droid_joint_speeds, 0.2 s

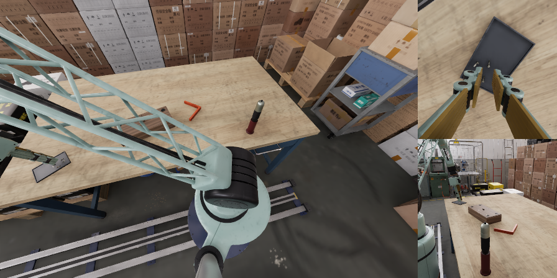R joints -23 48 87 -14 49 -67, 848 286 50, 4 -19 -98, 98 18 0, 22. Torso joints 9. Base. Camera 17 148 668, 29 -49 -82, -86 -51 0

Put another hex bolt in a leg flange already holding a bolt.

[0.00, 0.02, 0.01, -0.01, -0.03, 0.01, 0.94, 0.000, 0.000, 0.000, 0.00]
